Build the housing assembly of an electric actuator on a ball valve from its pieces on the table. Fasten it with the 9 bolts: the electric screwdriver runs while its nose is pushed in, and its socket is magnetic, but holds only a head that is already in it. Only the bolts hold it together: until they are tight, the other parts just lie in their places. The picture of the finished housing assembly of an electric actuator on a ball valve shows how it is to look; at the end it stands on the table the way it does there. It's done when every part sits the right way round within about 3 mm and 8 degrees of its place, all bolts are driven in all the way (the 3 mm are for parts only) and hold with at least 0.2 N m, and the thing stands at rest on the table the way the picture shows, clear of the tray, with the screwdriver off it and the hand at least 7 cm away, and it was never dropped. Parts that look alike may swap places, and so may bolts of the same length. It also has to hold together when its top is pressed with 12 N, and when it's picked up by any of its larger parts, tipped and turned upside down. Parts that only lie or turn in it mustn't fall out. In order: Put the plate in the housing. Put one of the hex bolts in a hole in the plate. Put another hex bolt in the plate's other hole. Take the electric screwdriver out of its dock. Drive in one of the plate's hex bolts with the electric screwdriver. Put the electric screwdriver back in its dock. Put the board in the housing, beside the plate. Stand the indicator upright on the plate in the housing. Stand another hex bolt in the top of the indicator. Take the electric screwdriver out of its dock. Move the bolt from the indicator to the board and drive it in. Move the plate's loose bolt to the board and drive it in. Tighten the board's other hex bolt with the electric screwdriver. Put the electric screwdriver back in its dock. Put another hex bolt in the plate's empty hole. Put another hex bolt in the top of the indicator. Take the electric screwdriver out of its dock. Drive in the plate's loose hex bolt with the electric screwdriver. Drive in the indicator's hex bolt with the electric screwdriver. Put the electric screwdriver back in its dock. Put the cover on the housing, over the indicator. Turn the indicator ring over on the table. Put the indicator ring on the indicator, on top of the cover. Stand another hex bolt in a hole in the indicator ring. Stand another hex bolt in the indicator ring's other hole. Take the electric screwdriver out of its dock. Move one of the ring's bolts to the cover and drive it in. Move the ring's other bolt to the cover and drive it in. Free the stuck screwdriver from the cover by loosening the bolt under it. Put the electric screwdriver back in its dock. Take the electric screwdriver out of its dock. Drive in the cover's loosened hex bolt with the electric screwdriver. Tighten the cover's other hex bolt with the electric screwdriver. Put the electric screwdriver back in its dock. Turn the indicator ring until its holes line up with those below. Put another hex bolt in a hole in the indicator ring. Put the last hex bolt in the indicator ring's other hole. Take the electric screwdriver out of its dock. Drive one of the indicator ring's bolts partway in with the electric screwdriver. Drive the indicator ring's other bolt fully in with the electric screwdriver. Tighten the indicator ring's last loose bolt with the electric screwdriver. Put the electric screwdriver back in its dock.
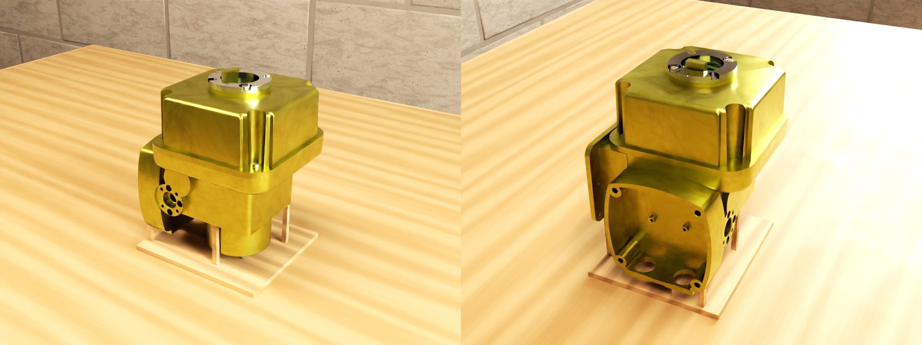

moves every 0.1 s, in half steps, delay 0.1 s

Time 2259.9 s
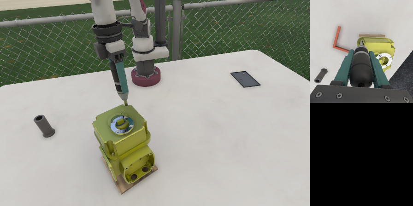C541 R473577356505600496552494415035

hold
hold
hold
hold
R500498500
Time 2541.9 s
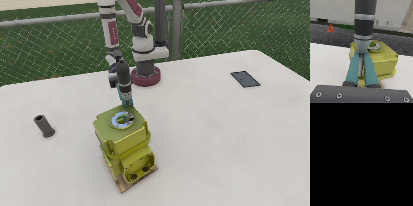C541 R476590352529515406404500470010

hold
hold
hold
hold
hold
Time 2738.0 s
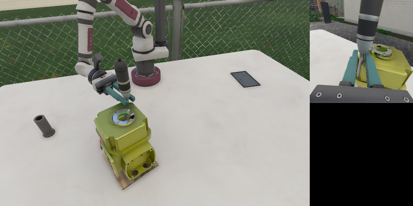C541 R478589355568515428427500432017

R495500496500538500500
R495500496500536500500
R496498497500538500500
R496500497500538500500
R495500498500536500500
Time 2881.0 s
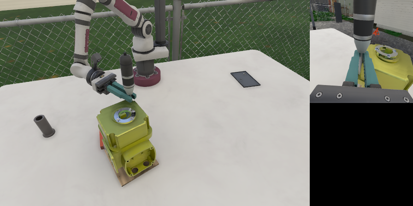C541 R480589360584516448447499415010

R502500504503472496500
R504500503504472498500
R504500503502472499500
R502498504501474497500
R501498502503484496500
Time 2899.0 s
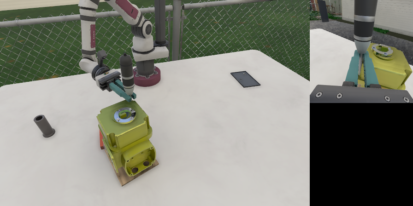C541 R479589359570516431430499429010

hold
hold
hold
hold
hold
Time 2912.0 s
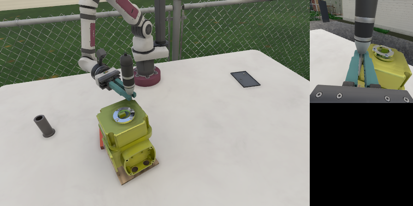C541 R479588359571516431430500428009

hold
hold
hold
hold
hold
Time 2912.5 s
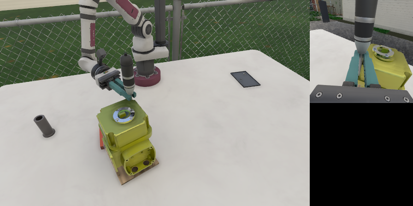C541 R479588359571516431430500428009

hold
hold
hold
hold
hold
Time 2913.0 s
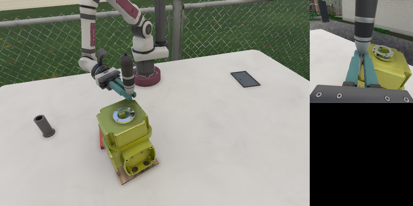C541 R479588359570516431430500429009

hold
hold
hold
hold
hold
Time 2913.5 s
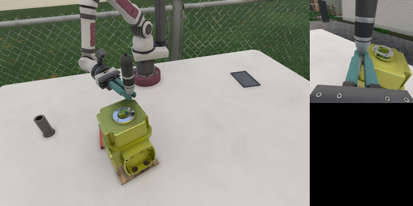C541 R479588359571516431430500428009

hold
hold
R499498498
R499500498
hold
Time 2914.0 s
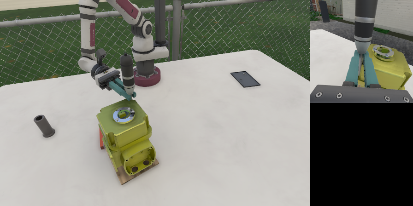C541 R479588359571516431430500428009

R499502498
hold
hold
hold
hold
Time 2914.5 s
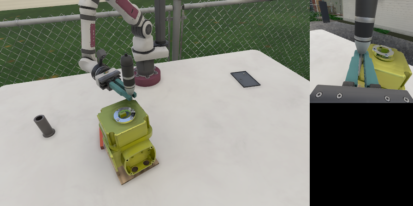C541 R479588360571515431431500428009

hold
hold
hold
hold
hold
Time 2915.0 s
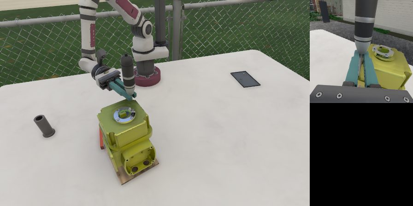C541 R479588360571515431431500428009

hold
hold
R496502497500502500515
R496502497500502500507
hold
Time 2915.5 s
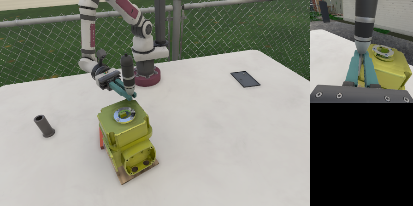C541 R479588360571515431431500428016

hold
hold
hold
hold
hold
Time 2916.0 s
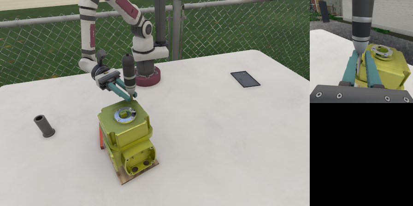C541 R479588359571515431430500428017

hold
hold
hold
hold
R499502498
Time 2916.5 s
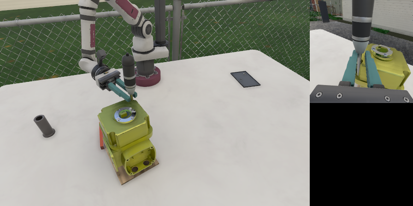C541 R479588359571515431430500428017

R497504499
hold
hold
R499504498
hold
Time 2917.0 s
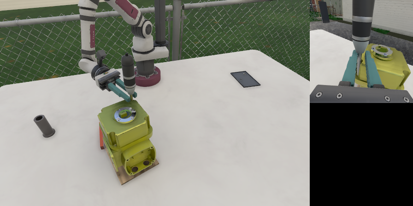C541 R479588359571515431430500428017

hold
hold
hold
hold
hold
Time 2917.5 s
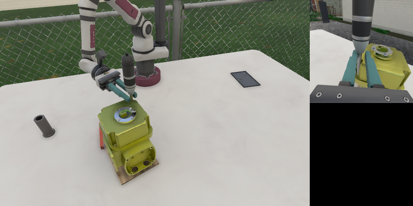C541 R479589359571515431430500428017

hold
hold
hold
hold
hold
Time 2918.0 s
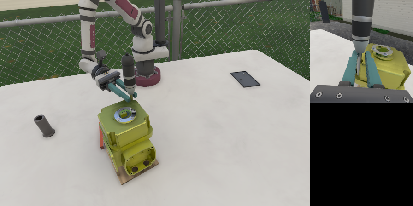C541 R479589359571515431430500428017

hold
hold
hold
hold
hold
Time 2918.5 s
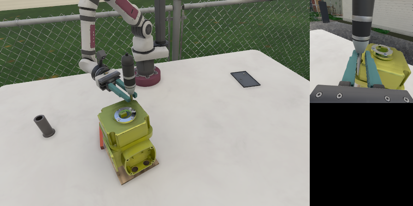C541 R479589359571515431430500428017

R499502498500508500500
R501504497500518500500
R503504496500526500500
R505504497502526499500
R504504498503518501500
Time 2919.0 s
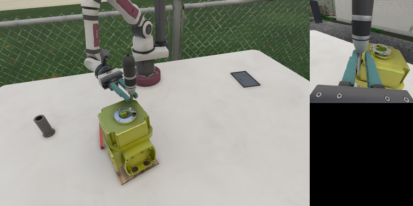C541 R480589359561514422421500438017

hold
hold
hold
hold
hold
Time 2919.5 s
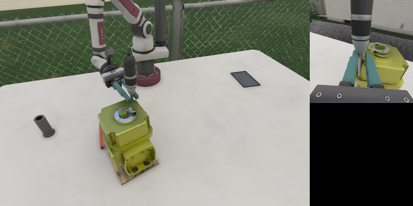C541 R480589359557515419418500443017

hold
hold
hold
R500500500500500500483
hold
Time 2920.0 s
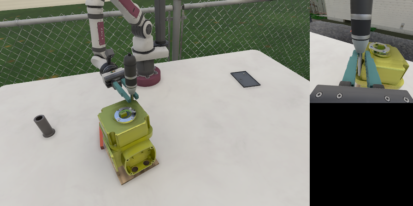C541 R480589359557516419418500443017

hold
hold
R500500500
hold
hold
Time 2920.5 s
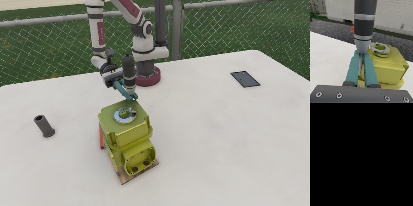C541 R480589359557515419418499442010

hold
R499500498501500497500
hold
hold
hold
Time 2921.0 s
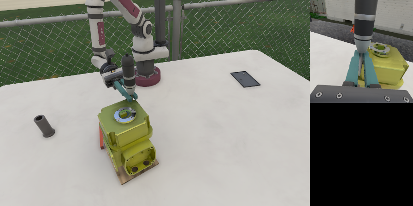C541 R480589359557515419418499442010

hold
hold
hold
hold
hold
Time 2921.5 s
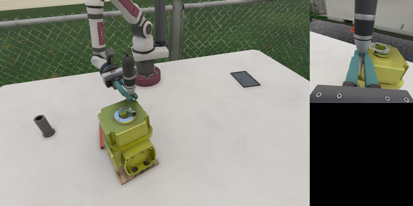C541 R480589359557515419418499442010

hold
hold
hold
hold
hold
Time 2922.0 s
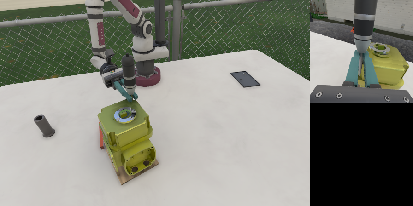C541 R480589359557515419418499442010

hold
hold
hold
hold
hold
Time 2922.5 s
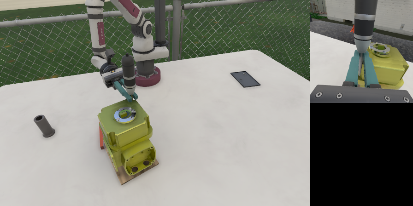C541 R480589359557515419418499442010

hold
hold
hold
hold
hold
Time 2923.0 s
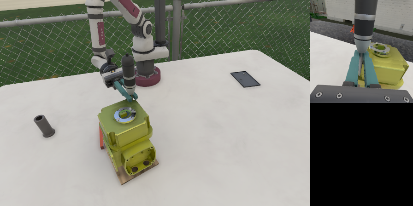C541 R480589359557515419419499442010

hold
hold
hold
hold
R499500498
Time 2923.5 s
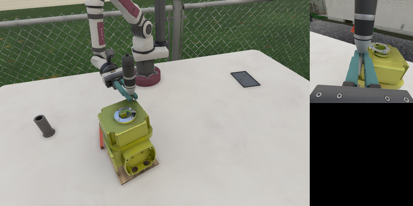C541 R480589359557515419418499442010

hold
hold
hold
hold
hold
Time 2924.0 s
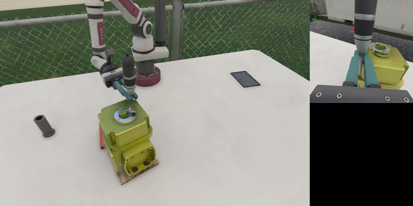C541 R480589359558515420419499442010

hold
hold
hold
hold
hold
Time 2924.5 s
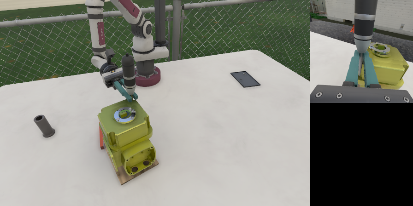C541 R480589359557515420419499442010

hold
hold
hold
hold
hold
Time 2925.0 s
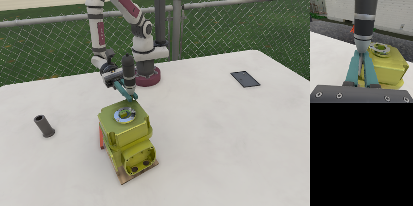C541 R480589359557515419418499442010

hold
hold
R502500499501490497500
R503500501501476497500
R504498503501466497500
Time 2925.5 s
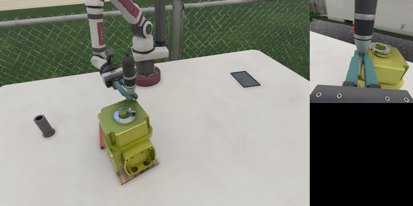C541 R480589359561515422421499438010

R503498501501464497500
R503498501501466497500
R503498501501466497500
R504498503502466499500
R504500503500466500500
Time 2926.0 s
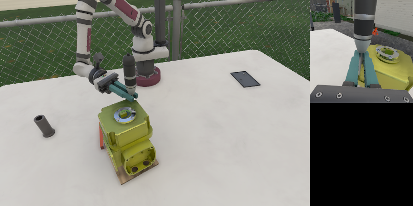C541 R481589360584515447447500415010

R502500504499466498500
R502500504501464497500
R503500501502476499500
R503500501
hold
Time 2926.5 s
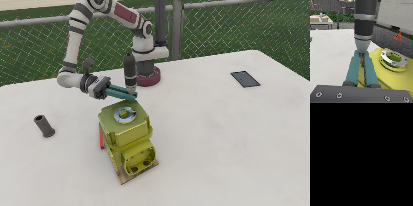C541 R482589361595516472472499404010

hold
hold
hold
hold
hold
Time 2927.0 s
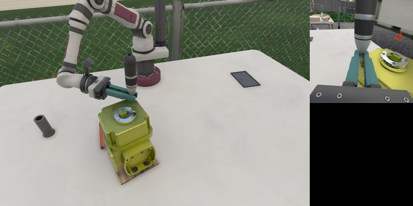C541 R482589361595515471471499404010

hold
hold
hold
hold
hold
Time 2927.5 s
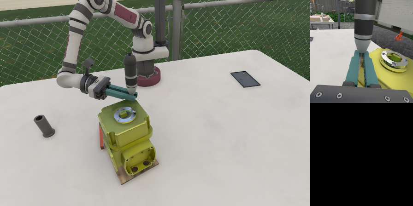C541 R482589361595515471471499404010

R502500499502500499514
R502500499502498499507
hold
R500500500502500499500
hold
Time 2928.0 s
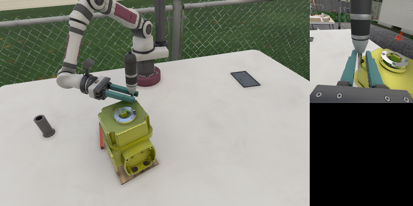C541 R482589361595515472472499404017

hold
hold
hold
hold
hold
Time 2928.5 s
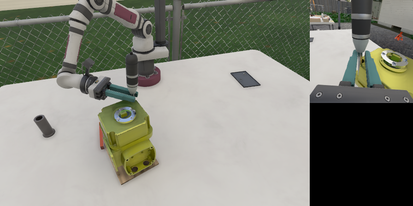C541 R482589361595515472471500404017

hold
hold
hold
hold
R500500500500506500500
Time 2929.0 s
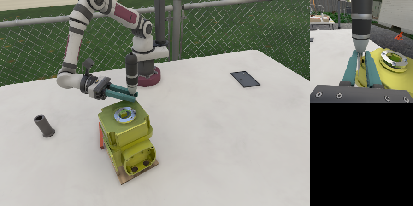C541 R482589361595515472471500404017

R499500498500518500500
R498500496500528500500
R497500495500532500500
R495500496500534500500
R496500497500534500500
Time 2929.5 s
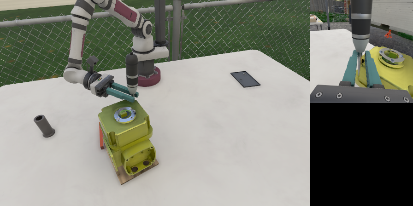C541 R481589360587515453452500412017

R496500497500534500500
R496500497500534500500
R496500497500534500500
R498500496500534500500
R498500496500532500500
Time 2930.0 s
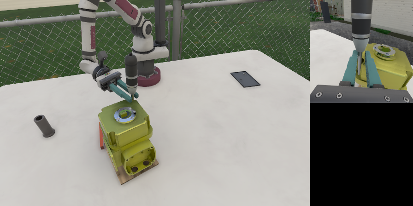C541 R480589360568515428427500432017

R496500497500532500500
R495500498500534500500
R496500500500534500500
R496500500500530500500
hold
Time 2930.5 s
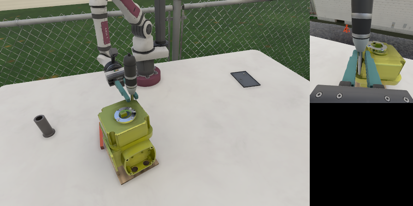C541 R479590359543515411410500457017

hold
R500498500500500500500
hold
hold
hold
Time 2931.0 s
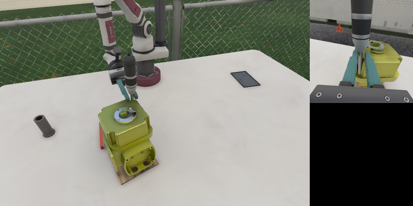C541 R479589359539515409408500461017

hold
hold
hold
hold
hold
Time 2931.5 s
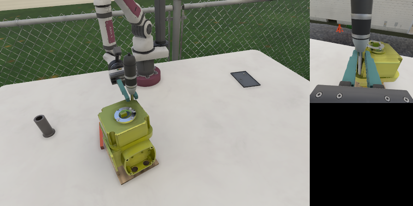C541 R479589359539515409408500461017

hold
hold
hold
hold
hold
